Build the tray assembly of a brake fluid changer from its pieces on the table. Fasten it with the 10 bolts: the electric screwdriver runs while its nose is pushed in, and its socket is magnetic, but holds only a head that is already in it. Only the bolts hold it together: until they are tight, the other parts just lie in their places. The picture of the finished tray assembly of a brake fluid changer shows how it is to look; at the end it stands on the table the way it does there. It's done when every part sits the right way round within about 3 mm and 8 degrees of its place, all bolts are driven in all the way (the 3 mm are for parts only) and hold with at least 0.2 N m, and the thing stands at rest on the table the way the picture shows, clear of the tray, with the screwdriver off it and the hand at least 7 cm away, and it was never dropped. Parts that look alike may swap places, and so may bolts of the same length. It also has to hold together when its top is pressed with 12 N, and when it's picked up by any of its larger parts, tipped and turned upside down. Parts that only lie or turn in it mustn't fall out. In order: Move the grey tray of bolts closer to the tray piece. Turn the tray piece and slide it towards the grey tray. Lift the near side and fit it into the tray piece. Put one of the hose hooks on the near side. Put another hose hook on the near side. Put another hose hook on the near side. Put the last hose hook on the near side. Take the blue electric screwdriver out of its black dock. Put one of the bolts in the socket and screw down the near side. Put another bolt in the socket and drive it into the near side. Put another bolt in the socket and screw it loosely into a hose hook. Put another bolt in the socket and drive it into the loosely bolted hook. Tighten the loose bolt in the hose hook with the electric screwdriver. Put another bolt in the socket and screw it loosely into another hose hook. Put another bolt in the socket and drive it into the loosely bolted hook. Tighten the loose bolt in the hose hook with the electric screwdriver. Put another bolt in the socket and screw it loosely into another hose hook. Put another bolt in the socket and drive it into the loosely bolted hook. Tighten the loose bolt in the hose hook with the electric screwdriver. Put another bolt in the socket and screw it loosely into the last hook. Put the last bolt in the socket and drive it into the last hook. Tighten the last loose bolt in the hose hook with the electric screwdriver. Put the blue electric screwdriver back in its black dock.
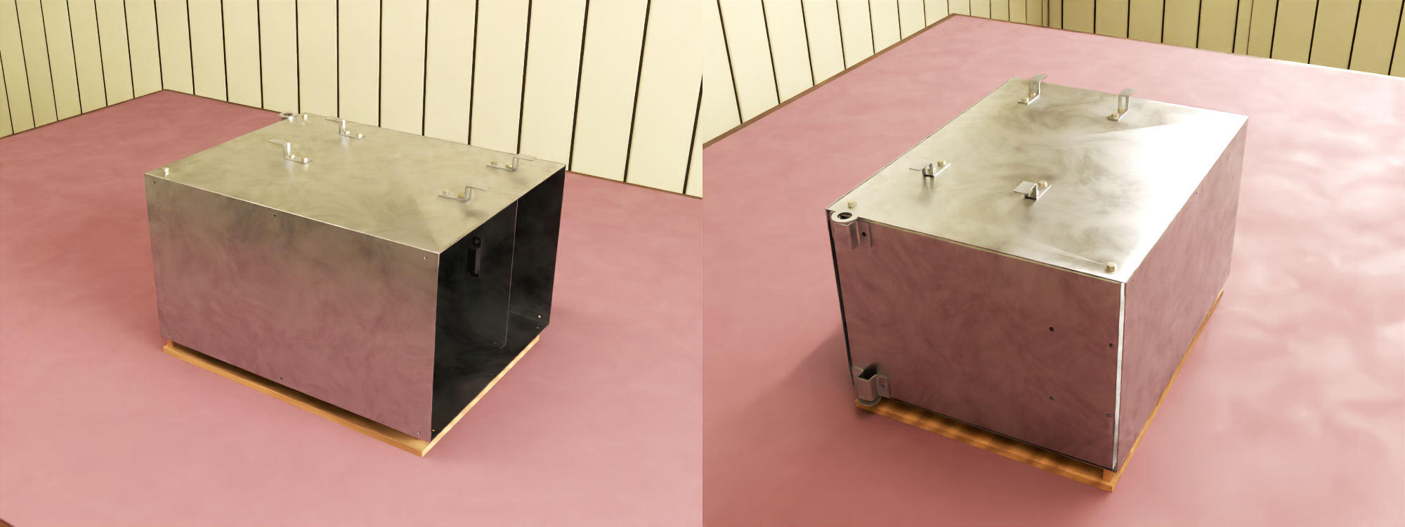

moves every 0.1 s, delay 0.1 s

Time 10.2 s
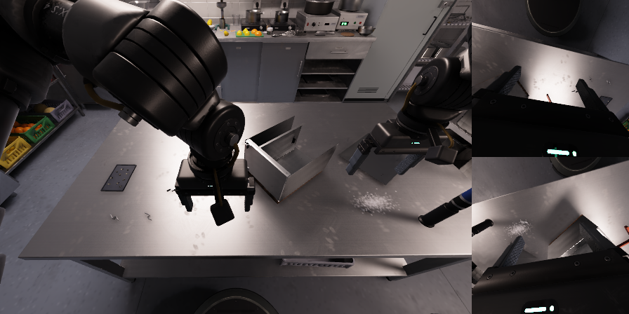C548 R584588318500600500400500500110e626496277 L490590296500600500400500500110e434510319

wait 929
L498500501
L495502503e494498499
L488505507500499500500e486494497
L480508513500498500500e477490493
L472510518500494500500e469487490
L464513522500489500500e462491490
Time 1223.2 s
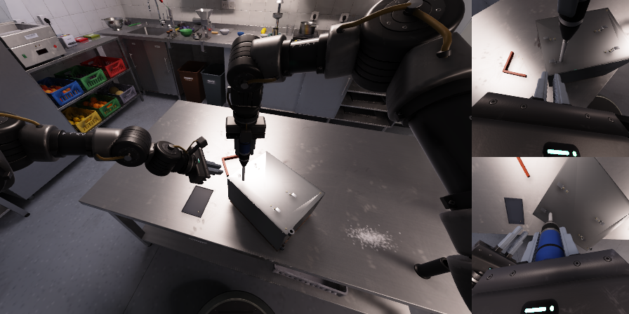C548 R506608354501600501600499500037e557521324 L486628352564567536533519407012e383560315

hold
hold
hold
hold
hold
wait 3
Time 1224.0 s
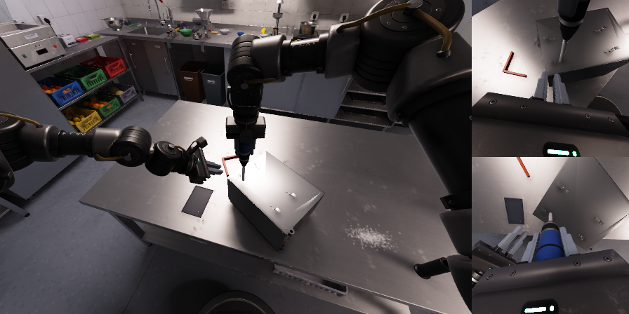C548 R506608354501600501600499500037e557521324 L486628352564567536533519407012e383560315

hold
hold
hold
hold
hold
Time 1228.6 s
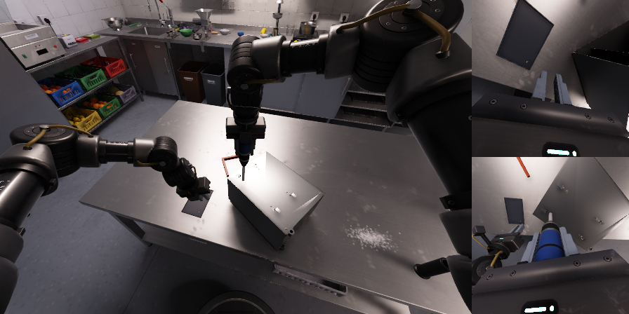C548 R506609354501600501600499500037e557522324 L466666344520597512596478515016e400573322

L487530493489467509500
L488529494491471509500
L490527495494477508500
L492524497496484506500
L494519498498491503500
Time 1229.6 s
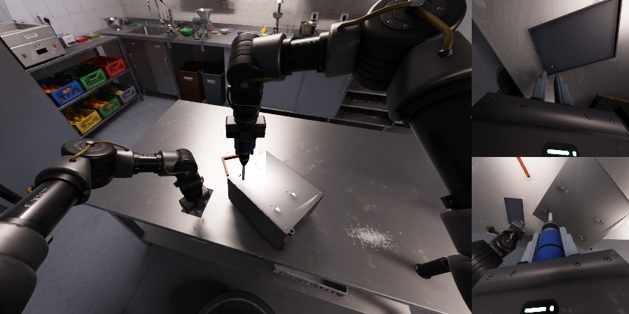C548 R506608354501600501600499500037e557521324 L460684340500600500574500567016e411584322

L500501500
hold
hold
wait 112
R500499499 L499501501
R500494499 L498503503
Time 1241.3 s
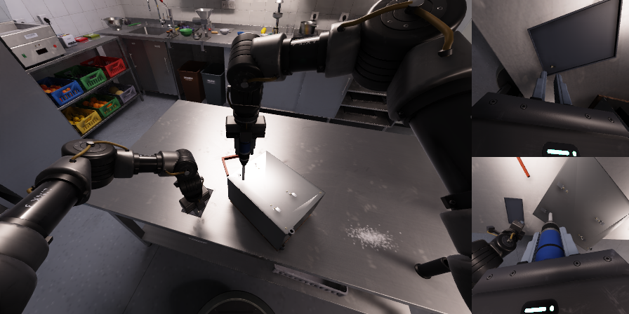C548 R506608354501600501600499500037e557521324 L460685340500600500574500567016e411584322

R500487500e500489496 L496505505500501500500
R500477500e498479492 L494508508
R500472499e497475490 L494509508
R499477498 L495509506500501500500
R500486499 L497507503
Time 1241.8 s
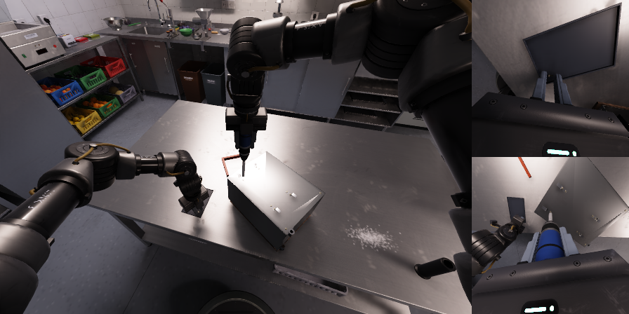C548 R506600354500600501600500500037e557515321 L457689344500600500575500566016e411586322

R500493500 L499506502
L500505501
hold
hold
L500499499501500500496
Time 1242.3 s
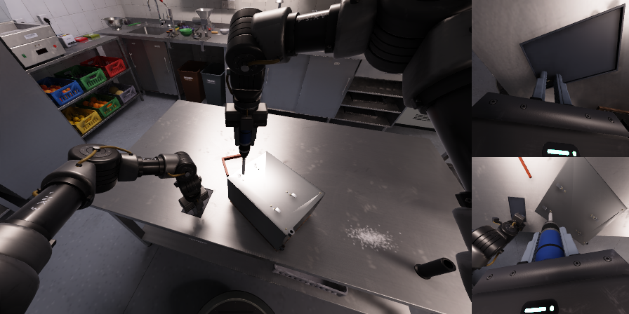C548 R506598354500600501600500500037e557513320 L457691344500600499575500566016e412587321

L500500500
hold
hold
hold
hold
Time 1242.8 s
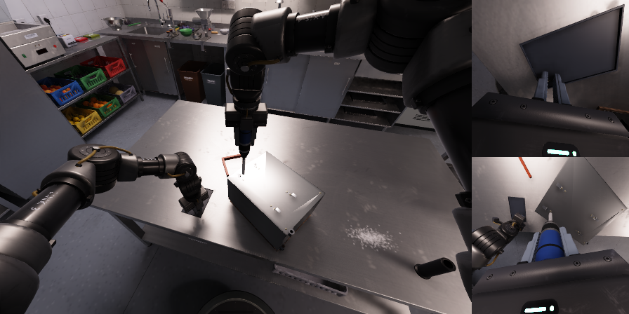C548 R506598354500600501600500500037e556513320 L457691344500600500575500566012e412587321

L500500499500500500488
hold
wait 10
L500497500
L500494500500501500500
L499492503500508500500
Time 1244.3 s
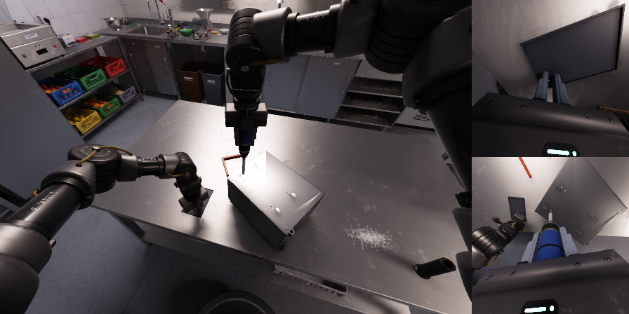C548 R506598354500600501600500500037e557513320 L457691344500600500575500566010e412587321

L498492506500517500500
L497494511500530500500
L496497514500540501500
L495499517500545500500
L494499517500545500500
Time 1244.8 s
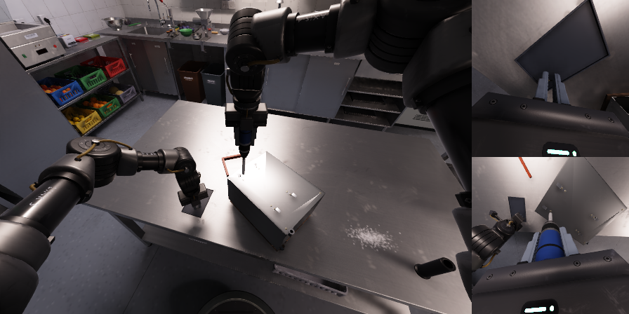C548 R506598354500600501600500500037e557513320 L456688348500600500595500533010e413582323

L495500515500541500500e512487506
L496502512501535500500
L498505508501523500500
L499507503500511500500
L500506500
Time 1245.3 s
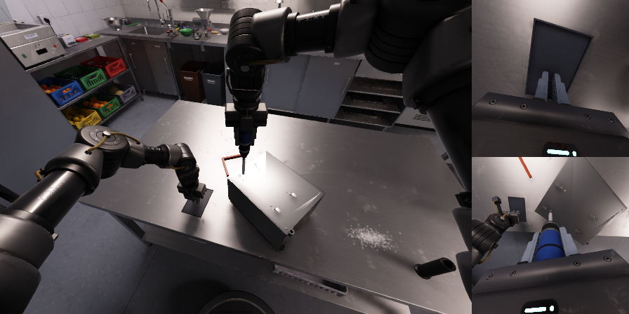C548 R506598354500600501600500500037e556513320 L453689355500600500595500469010e419578325

L500504499500501500515
L500502500500500500508
L500501500
hold
hold
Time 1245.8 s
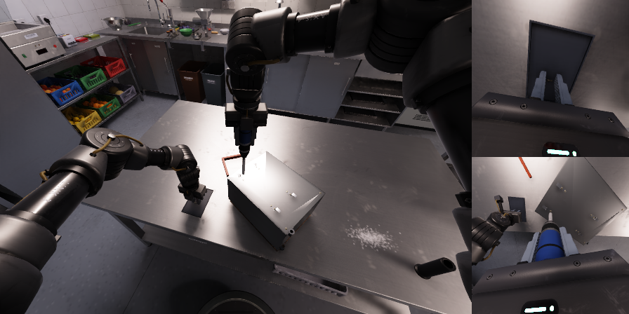C548 R506598354500600501600500500037e557513320 L453691356500600500594500466018e420579325

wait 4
L500498500
L500495500500499500500
L501492499500493500500
L501491498500485500494
L501493497500473500500
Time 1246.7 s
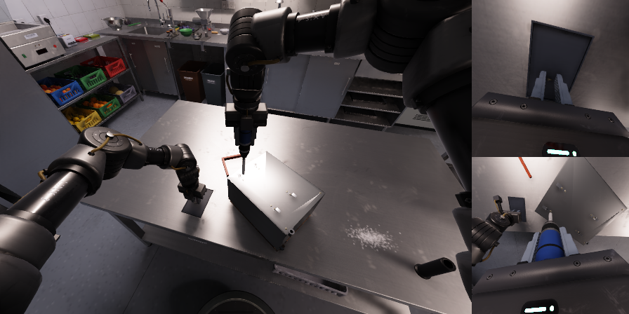C548 R506598354500600501600500500037e557513320 L453690355500600500595500470018e419578325

L501495497500463500500
L502497497500456500500
L502496498500454500500
L502497498500454500500
L502496498500454500500
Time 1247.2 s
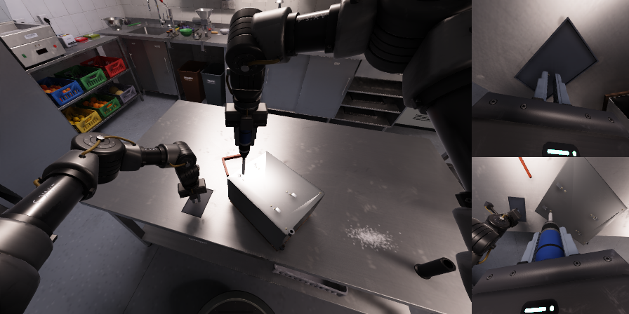C548 R506598354500600501600500500037e557513320 L454687354500600500595500533012e415582324

L502497497500453500500e496508497
L502496497500455500500
L502498497500463500500
L501498498500473500500
L500499499500485500500
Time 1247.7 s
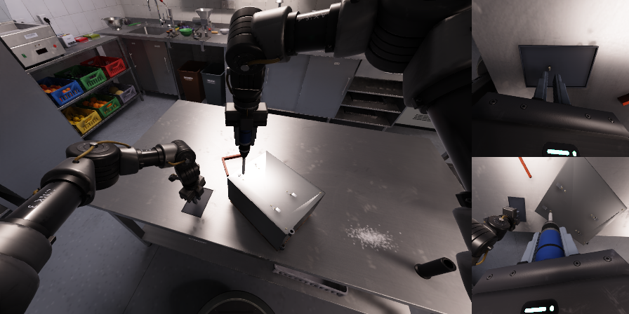C548 R506597354500600501600500500037e557512320 L455685353500600500542500591012e413586322

L500499499
hold
hold
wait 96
L500500500
L500503500
